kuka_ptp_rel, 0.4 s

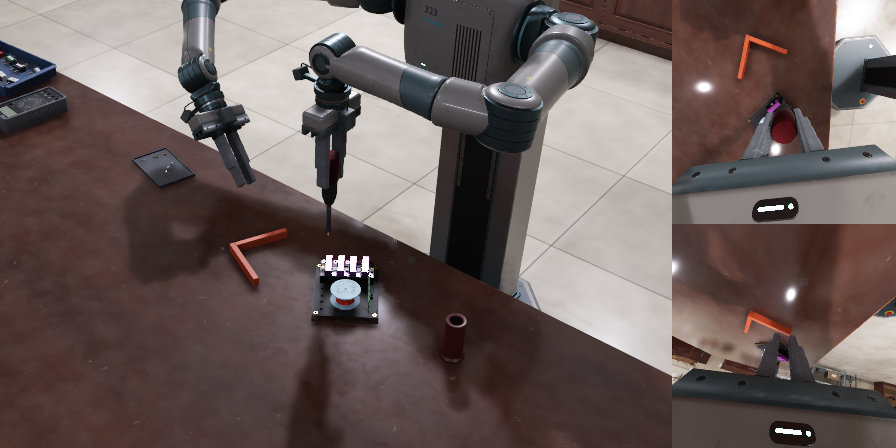R joints 73 73 -93 115 -66 39 -66, 526 -255 96, 18 71 -68, -98 10 -16, 18. L joints 96 18 -87 103 -84 93 0, 548 4 228, 1 0 -100, -100 -7 -1, 38. Torso joints 663. Base. Camera 1709 943 1217, -63 -50 -60, -63 77 2

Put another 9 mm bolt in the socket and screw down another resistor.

R: PTP_REL {A1 2.83, A2 2.29, A3 0.96, A4 -2.52, A5 -6.86, A6 12.54, A7 -8.31}
L: PTP_REL {A1 -1.85, A2 4.53, A3 -0.82, A4 3.21, A5 -1.95, A6 -0.86, A7 -1.47}
L: GRIP(27.5)
